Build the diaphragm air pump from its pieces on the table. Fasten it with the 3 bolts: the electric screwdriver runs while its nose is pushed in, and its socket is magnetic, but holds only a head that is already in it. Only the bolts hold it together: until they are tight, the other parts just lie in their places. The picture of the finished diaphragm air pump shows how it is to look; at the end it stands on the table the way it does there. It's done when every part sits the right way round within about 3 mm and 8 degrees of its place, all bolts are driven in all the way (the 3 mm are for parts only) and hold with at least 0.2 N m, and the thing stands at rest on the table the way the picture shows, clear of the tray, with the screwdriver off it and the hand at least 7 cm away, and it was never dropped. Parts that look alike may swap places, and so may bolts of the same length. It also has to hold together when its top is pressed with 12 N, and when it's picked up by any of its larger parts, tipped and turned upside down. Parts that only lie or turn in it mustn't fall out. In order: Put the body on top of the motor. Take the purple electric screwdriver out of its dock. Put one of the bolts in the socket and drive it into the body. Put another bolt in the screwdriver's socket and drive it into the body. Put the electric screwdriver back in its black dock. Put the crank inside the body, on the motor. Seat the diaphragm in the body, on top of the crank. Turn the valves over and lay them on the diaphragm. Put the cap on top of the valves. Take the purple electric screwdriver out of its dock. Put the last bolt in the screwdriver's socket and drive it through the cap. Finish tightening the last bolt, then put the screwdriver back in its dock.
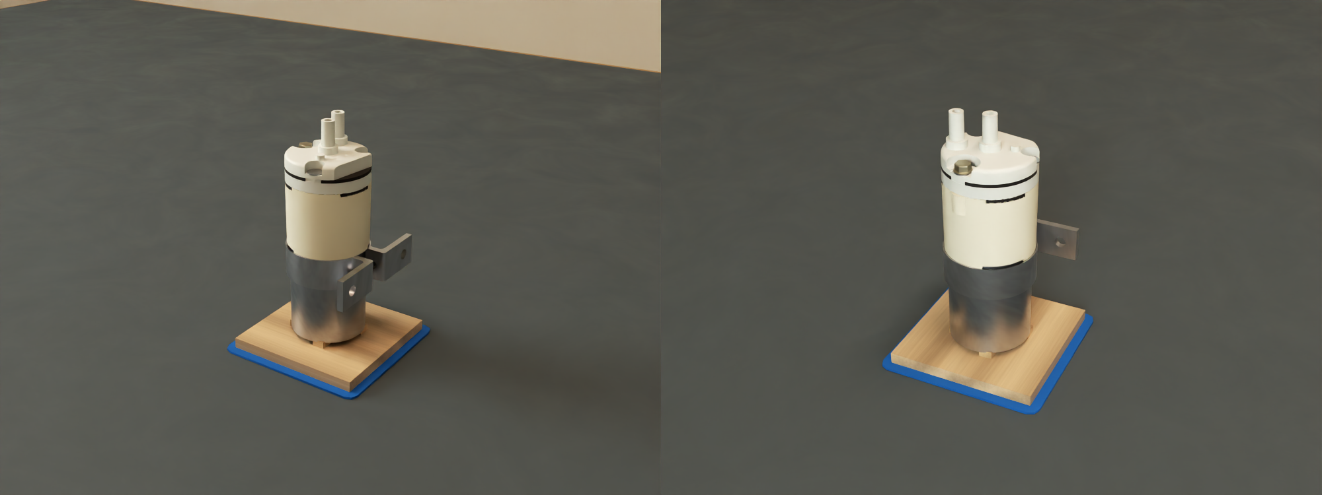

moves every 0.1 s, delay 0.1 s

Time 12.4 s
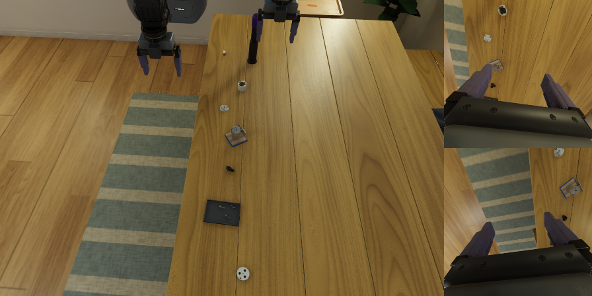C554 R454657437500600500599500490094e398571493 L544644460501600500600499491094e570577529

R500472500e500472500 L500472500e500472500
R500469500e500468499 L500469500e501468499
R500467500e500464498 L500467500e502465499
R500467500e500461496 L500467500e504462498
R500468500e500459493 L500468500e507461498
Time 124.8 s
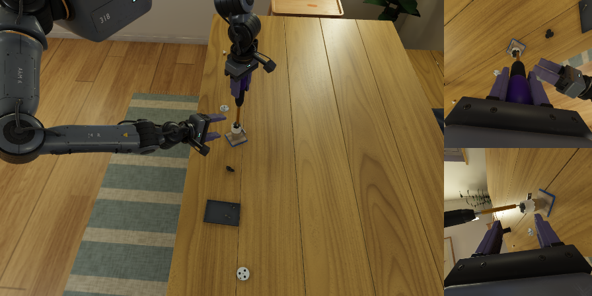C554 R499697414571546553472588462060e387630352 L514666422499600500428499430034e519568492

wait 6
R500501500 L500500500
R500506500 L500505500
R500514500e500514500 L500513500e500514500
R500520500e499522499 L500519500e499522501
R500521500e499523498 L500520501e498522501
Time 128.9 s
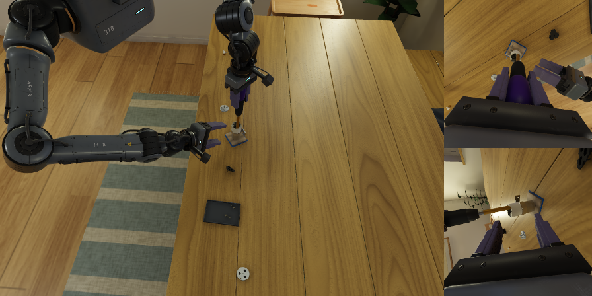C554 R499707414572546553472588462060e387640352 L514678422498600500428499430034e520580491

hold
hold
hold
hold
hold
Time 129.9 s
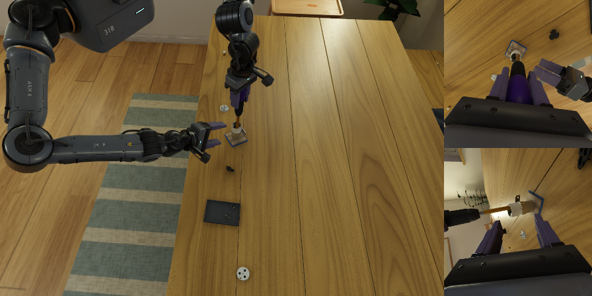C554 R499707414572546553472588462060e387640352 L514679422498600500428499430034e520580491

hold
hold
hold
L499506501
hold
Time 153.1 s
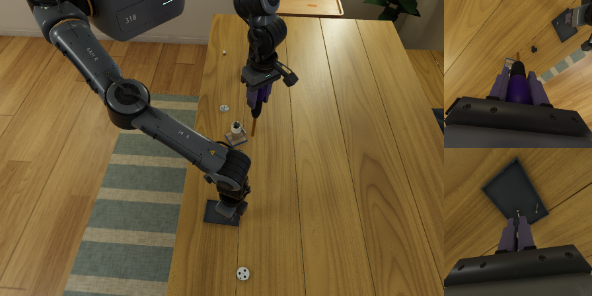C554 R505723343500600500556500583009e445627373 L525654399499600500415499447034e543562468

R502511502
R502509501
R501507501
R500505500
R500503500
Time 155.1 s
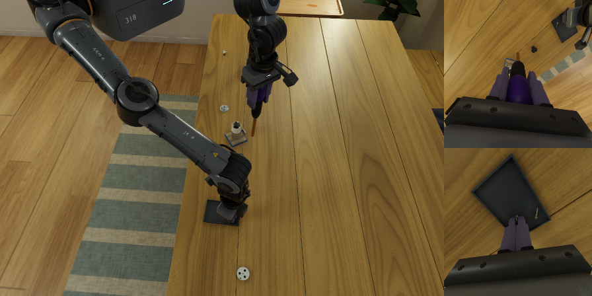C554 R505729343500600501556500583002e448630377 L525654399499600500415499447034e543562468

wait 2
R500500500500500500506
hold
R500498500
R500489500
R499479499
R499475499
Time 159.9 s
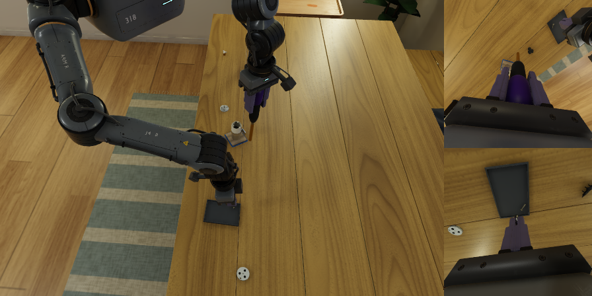C554 R506713350520598499503501600002e422625359 L523655396498600498415497447034e542564466

R502499513491472490500 L497501496499500500500
R501500512490472490500 L498502496
R502498511489473489500 L498501495499500501500
R501498511487473490500 L498500494
R502498512486473490500 L498500494
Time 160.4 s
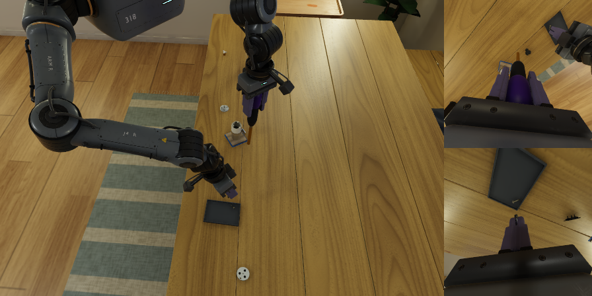C554 R507712357542591497449526582002e407624355 L521657393497600497416496447034e541565464

R502499512485474490500e483497496 L498501495499500500500
R501499512484475490500 L497501496
R501498511483476489500 L497501496499500500500
R501497511482476489500 L497501495
R501498512481477490500 L498501495499500501500
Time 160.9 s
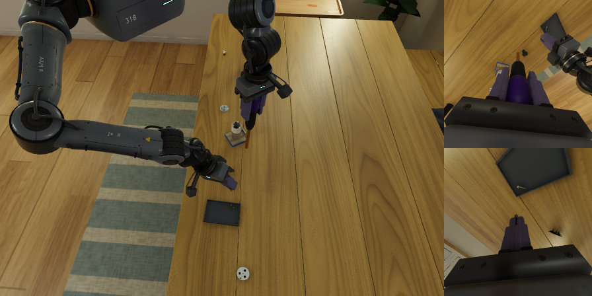C554 R508711363558581496428554543002e400624354 L520657390497600496416495447034e540566463

R501499512480478490500 L498500495
R501499512479479490500e492500500 L498501496
R500498512478479490500 L497502496
R500497512477480490500 L497501496499500500500
R500499512476482491500 L497500495
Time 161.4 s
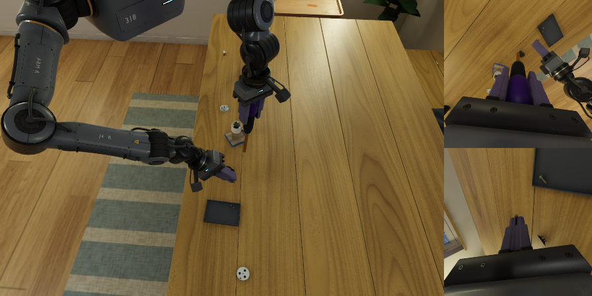C554 R509710370574567495433573486002e394625354 L519659388496600495416494447034e539567461

R501499512476483491500 L497499495
R501498511475483490500 L498499495499500501500
R500497512474484490500 L497500495
R501497513473485490500e506508503 L497501496499500500500
R502497512473486490500e505512505 L497501495499500500500
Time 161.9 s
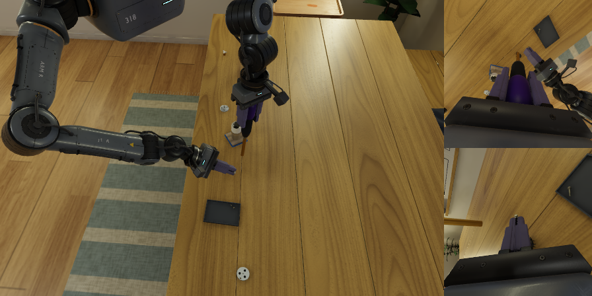C554 R509709377586550494459563434002e393629355 L517659385495600493416492447034e539568459

R502498511473488491500e500519507 L498500495
R500499512472489491500 L498501496
R501497513471490490500e502519509 L498501496499500500500
R501496512471491490500e500520511 L498500495
R499497511474493491500 L498500496499500501500
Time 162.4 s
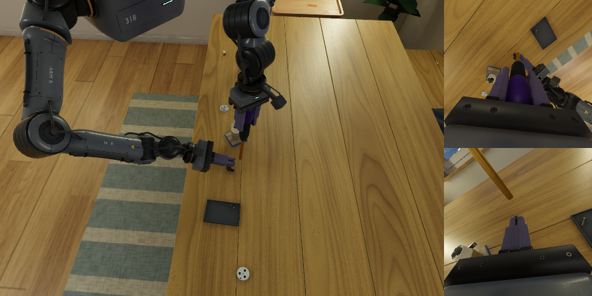C554 R510707384595530493486523404002e395637359 L515660383495600492416491447034e537569458

R498498508479495493500 L498500497
R500499506486497496500 L500499498
hold
R500500500
R500500500500500500500
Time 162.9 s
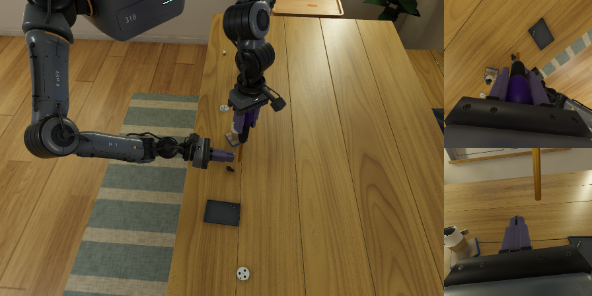C554 R509707388598518493495492400002e396643362 L515660381494599491416490447034e537569457

R500500500
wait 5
R502498494
R504496488
R505495484 L500499499
R506495484
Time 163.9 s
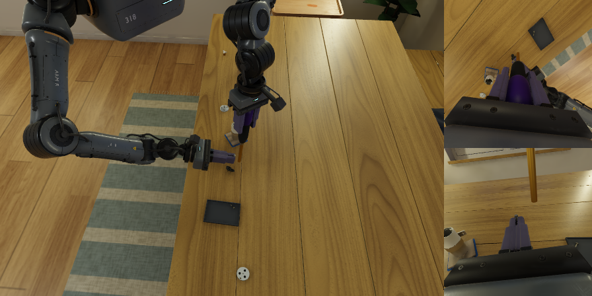C554 R510706385598518493495492400002e396642361 L515660381494599491416490447034e537569457

R505495485
R505495485
R503496489
hold
hold
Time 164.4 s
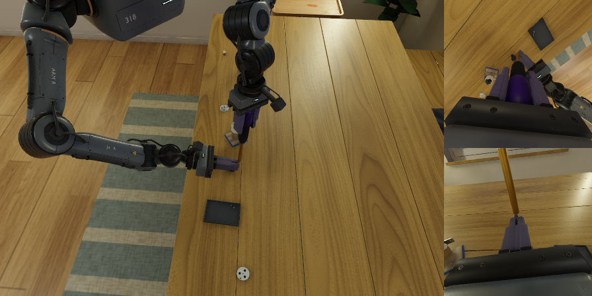C554 R513703378598518493495491401002e396639359 L515660381494599491416490447034e537570457

hold
Re488511505
hold
R499500500
hold
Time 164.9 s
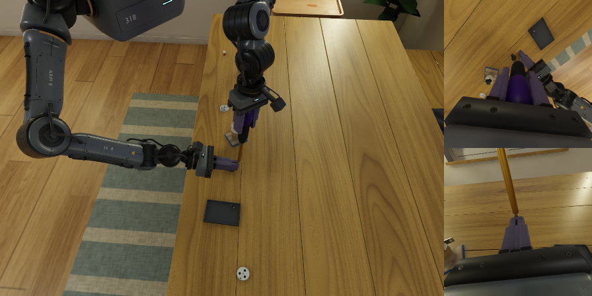C554 R512703378598518493495492400002e392641361 L515660381494599491416490447034e537570457

R501500500
R501500500500499500500
R501500500
hold
hold
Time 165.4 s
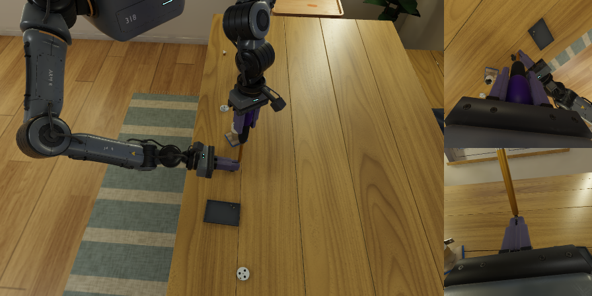C554 R513703378598518494496492400002e393641360 L515660381494599491416490447034e537570457

hold
hold
hold
R500499500500501499500
R500499499500502499500
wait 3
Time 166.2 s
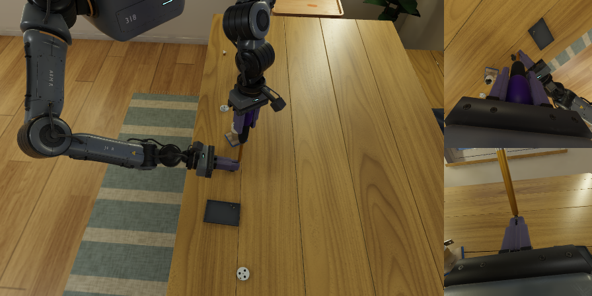C554 R513703378598517493494492401002e393642361 L515660381494599491416490447034e537570457

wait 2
R500499500
R500498500
R501497500
R501496500
R500496500
R501495500
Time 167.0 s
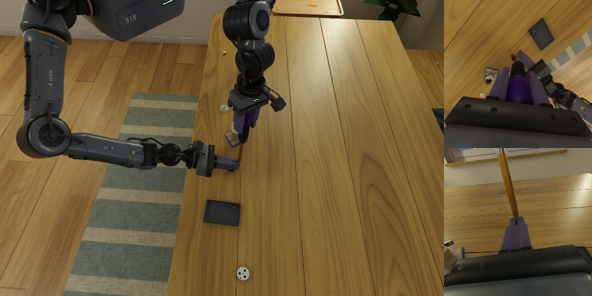C554 R513702378598518492494492401002e392641361 L515660381494599491416490447034e537570457

R501494501
R501493501
R501494500
hold
hold
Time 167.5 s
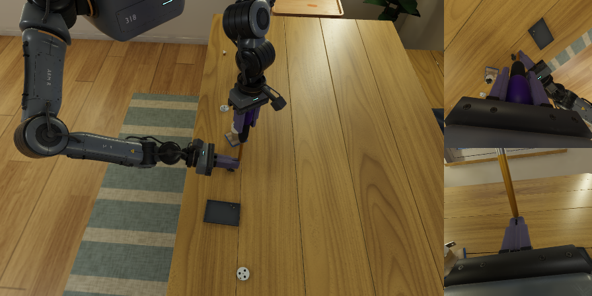C554 R513701378598518492494492401002e392640360 L515659381494599491416490447034e537569457

hold
hold
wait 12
R500497501
R500496501
hold
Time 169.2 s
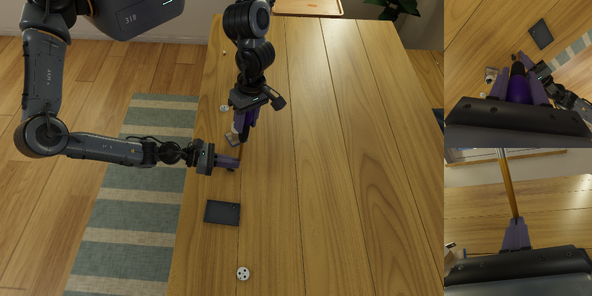C554 R513700378598518492494492401001e392640360 L515659381494599491416490447034e537569457

R501497500
hold
R501498500500500499506
hold
R501499500
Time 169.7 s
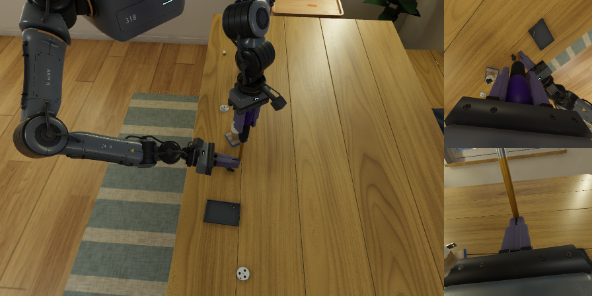C554 R513700378598518492493492401002e392640360 L515659381494599491416491447034e537569457

R500501500499499499500
R500500500
hold
hold
hold
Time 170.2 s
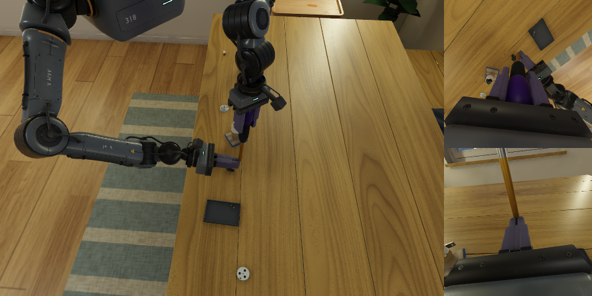C554 R513700378598518492494491401002e392640360 L515659381494599491416490447034e537569457

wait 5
R501499500500500499514e492507504
R501499500500500499512
hold
hold
hold
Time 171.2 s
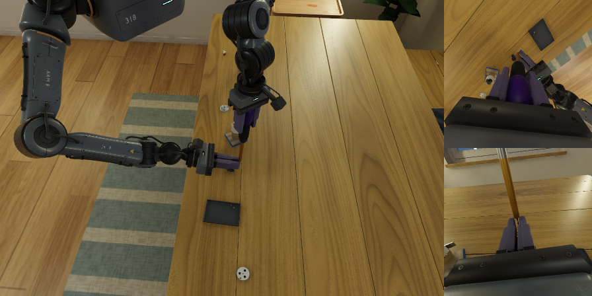C554 R513700378598517492494491401014e390642361 L515660381494599491416490447034e537569457

hold
R497502500
R492502500
R487502501501500501500
R485502501
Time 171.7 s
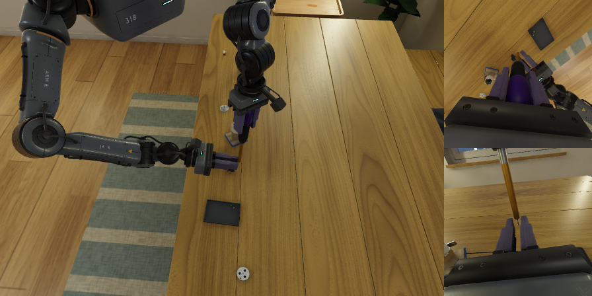C554 R511700378598517492494491401014e389642361 L515660381494599491416490447034e537570457

R487502501
hold
hold
R500500500
hold
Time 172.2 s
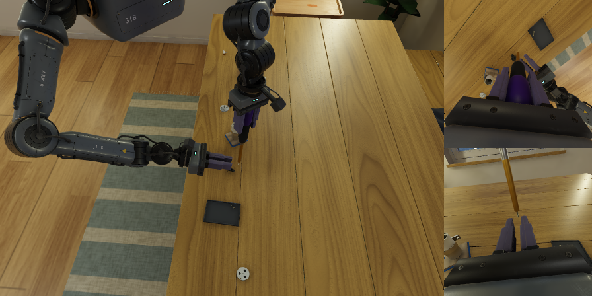C554 R507701378598517492494492401014e385641361 L515660381494599491416490447034e537570457

hold
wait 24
R499500502500499500540 L500499504500501500500
R496500508499497500540 L500499514501503499500
R492500514498494499540 L500498525501505499500
R488501521497490498540 L499497537502508499500
